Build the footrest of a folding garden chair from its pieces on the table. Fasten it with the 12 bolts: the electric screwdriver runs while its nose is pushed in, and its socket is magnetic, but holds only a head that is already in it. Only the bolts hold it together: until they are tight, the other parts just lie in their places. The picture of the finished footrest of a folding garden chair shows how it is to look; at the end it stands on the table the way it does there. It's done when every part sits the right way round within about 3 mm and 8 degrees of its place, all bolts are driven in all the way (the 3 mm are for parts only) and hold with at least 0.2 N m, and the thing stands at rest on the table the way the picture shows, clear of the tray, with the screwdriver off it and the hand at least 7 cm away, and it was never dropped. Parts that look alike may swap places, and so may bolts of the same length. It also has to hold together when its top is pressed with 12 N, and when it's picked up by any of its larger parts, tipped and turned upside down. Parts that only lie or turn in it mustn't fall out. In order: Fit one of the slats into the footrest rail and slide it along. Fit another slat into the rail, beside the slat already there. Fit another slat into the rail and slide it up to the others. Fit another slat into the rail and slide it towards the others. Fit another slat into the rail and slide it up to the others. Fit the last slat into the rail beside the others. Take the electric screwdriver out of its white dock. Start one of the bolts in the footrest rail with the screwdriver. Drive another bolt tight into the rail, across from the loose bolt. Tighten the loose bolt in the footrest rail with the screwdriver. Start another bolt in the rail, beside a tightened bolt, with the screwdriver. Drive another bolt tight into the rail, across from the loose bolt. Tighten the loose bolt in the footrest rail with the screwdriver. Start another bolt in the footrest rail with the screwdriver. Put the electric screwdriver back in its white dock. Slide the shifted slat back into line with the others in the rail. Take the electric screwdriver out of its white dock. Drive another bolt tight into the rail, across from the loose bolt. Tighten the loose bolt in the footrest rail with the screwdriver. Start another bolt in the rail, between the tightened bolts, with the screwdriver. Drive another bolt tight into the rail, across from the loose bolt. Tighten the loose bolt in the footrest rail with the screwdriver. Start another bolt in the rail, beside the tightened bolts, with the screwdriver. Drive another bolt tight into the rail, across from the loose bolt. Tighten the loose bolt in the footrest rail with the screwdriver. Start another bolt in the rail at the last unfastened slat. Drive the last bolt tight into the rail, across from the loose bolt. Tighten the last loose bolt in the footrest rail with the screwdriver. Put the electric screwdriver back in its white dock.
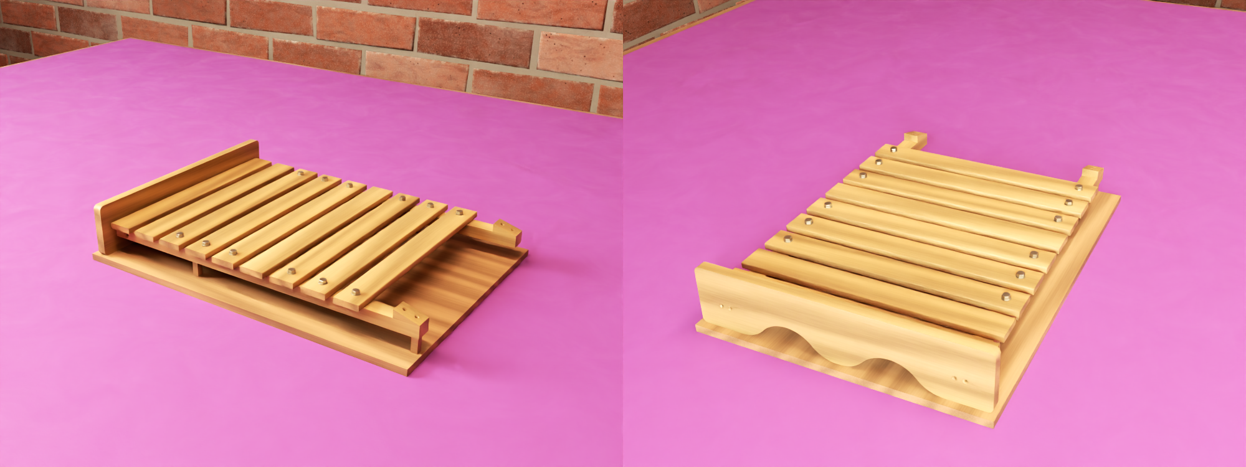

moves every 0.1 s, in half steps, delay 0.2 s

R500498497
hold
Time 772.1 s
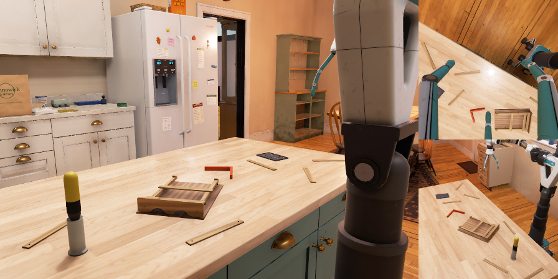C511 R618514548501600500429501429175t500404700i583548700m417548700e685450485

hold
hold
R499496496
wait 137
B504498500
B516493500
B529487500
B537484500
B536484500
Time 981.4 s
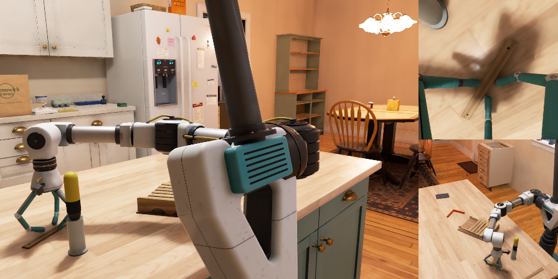C511 R382611469501600500405500532038t500475668i522513667m478513667e471539482

R500508497
R500510497
R500498497
hold
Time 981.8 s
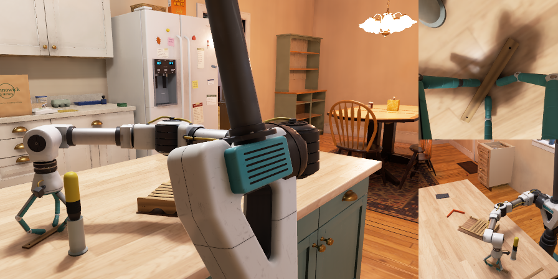C511 R382612469501600500405501532037t500475667i522513667m478513667e471540482

hold
hold
hold
hold
hold
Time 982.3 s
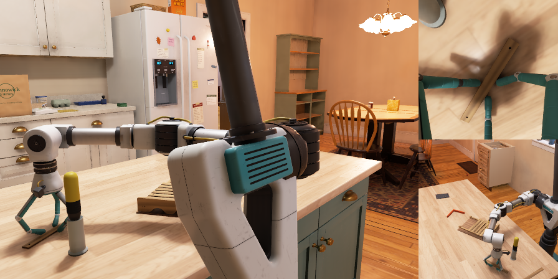C511 R382612469501600500405501532038t500475667i522513667m478513667e471540482

hold
Rt500503500i497499500m503498500
Rt500505500i496498500m504497500
Rt500505500i496498500m504497500
Rt500505500i496497500m504498500
Rt500499500i496497500m504497500
R500502497t500501499i500499499m501499499
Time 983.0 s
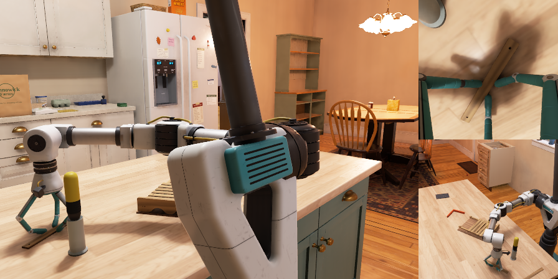C511 R382612469501600500405500532028t500480668i518511667m482511668e471540482

R500504497t500504498i498498498m502498498
Rt500507497i497497497m503497497
Rt500505498i497497498m503497498
R500504500
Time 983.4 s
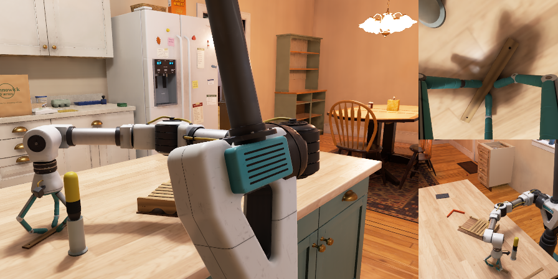C511 R382612469501600500405501532025t500480666i516510666m484511667e471540482

Ri498497499
Rm501496499
hold
R500504497
Ri499496499
hold
hold
R502504499
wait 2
Rm500496499
hold
R502500499
R502494499
R502484499
R500474497
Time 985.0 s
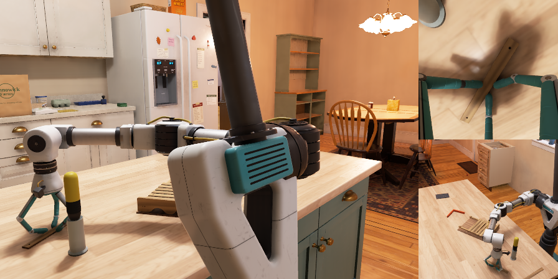C511 R382612469501600500405501532025t500481666i515510666m485510666e471540482

R502456496i498498499m503498499
R500436494
R500420494
R499414496t500504499
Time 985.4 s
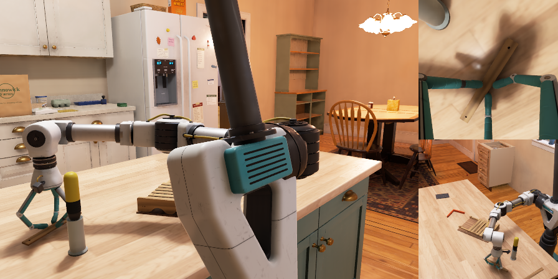C511 R382607469501600500405501532023t500481667i514509666m486509666e471538482

R500424497i498498500
R502442499
R502462499
hold
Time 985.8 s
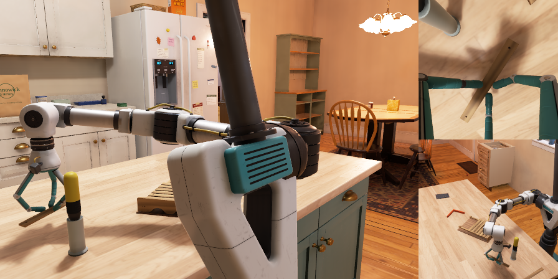C511 R382594469500600500405500532022t500481667i514509666m487509666e471531481

hold
hold
hold
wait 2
B500497500
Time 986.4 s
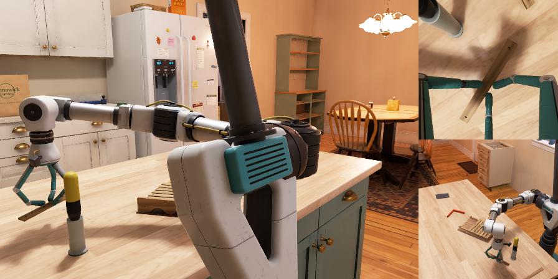C511 R382591469501600500405501532021t500481667i513509666m487509666e471529481

B500488500
B500474500
B500460501
B500448501
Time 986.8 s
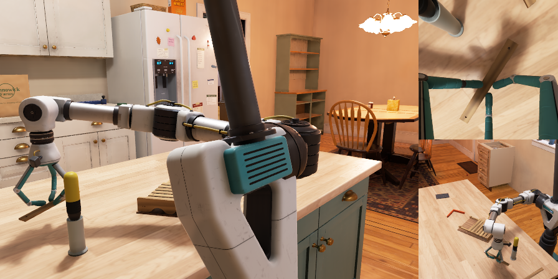C511 R384591470502600501405501532021t500481667i513509666m487509666e474529485

B500441500
B500439500
B500442500
B500448500
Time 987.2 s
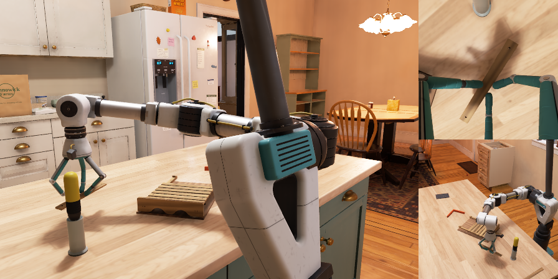C511 R405591492500600500405500532021t500481667i513509666m487509666e493529504

B500455500
B500464500
R499498496 B500475500
B500487500
